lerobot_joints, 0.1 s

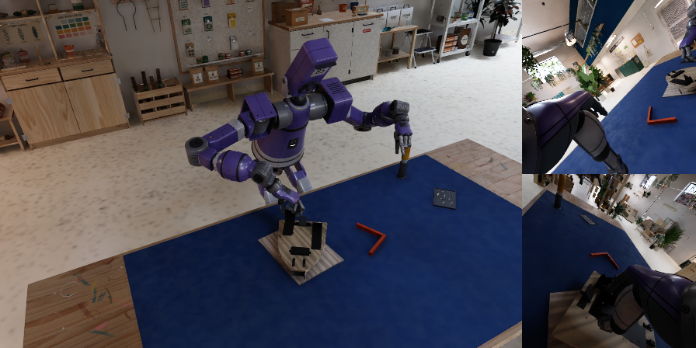R joints 85 79 -68 124 88 -49 -15, 419 -221 152, 1 0 -100, 57 82 1, 35, tips 15 23 124, 24 73 125, 6 73 125, -10 44 55. L joints 5 49 50 129 91 -68 -20, 398 340 263, 37 -21 -90, -78 45 -43, 64, tips 15 7 125, 15 -101 125, 6 -44 74, -10 -40 66. Torso joints 410. Base. Camera 1457 -776 1104, -77 33 -54, 42 91 -5
{"right_j1.pos": 85.3, "right_j2.pos": 79.4, "right_j3.pos": -67.8, "right_j4.pos": 124.4, "right_j5.pos": 88.3, "right_j6.pos": -48.7, "right_j7.pos": -14.7, "right_grip.pos": 36, "right_thumb_x.pos": 15.1, "right_thumb_y.pos": 23.1, "right_thumb_z.pos": 124.0, "right_index_x.pos": 24.0, "right_index_y.pos": 72.8, "right_index_z.pos": 125.1, "right_middle_x.pos": 6.1, "right_middle_y.pos": 72.7, "right_middle_z.pos": 124.9, "right_ring_x.pos": -10.0, "right_ring_y.pos": 43.6, "right_ring_z.pos": 55.5, "left_j1.pos": 5.0, "left_j2.pos": 48.8, "left_j3.pos": 49.6, "left_j4.pos": 129.5, "left_j5.pos": 90.8, "left_j6.pos": -68.2, "left_j7.pos": -20.0, "left_grip.pos": 66, "left_thumb_x.pos": 14.7, "left_thumb_y.pos": 6.5, "left_thumb_z.pos": 124.6, "left_index_x.pos": 15.3, "left_index_y.pos": -100.7, "left_index_z.pos": 125.4, "left_middle_x.pos": 6.2, "left_middle_y.pos": -43.7, "left_middle_z.pos": 73.9, "left_ring_x.pos": -10.4, "left_ring_y.pos": -40.1, "left_ring_z.pos": 65.8, "t1.pos": 409.7, "forward.pos": 0.0, "left.pos": 0.0, "turn_left.pos": 0.0}

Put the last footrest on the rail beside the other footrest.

{"right_j1.pos": 85.5, "right_j2.pos": 78.9, "right_j3.pos": -67.8, "right_j4.pos": 124.4, "right_j5.pos": 87.9, "right_j6.pos": -49.1, "right_j7.pos": -14.1, "right_grip.pos": 21, "right_thumb_x.pos": 16.1, "right_thumb_y.pos": 35.9, "right_thumb_z.pos": 121.1, "right_index_x.pos": 23.4, "right_index_y.pos": 66.5, "right_index_z.pos": 124.0, "right_middle_x.pos": 6.4, "right_middle_y.pos": 66.6, "right_middle_z.pos": 123.7, "right_ring_x.pos": -10.0, "right_ring_y.pos": 43.6, "right_ring_z.pos": 55.5, "left_j1.pos": 5.1, "left_j2.pos": 48.8, "left_j3.pos": 49.4, "left_j4.pos": 128.9, "left_j5.pos": 91.0, "left_j6.pos": -68.2, "left_j7.pos": -20.5, "left_grip.pos": 66, "left_thumb_x.pos": 14.8, "left_thumb_y.pos": 6.0, "left_thumb_z.pos": 124.2, "left_index_x.pos": 15.3, "left_index_y.pos": -100.6, "left_index_z.pos": 125.4, "left_middle_x.pos": 6.3, "left_middle_y.pos": -43.8, "left_middle_z.pos": 73.8, "left_ring_x.pos": -10.4, "left_ring_y.pos": -40.0, "left_ring_z.pos": 65.8, "t1.pos": 409.7, "forward.pos": -12.5, "left.pos": -16.7, "turn_left.pos": 0.0}
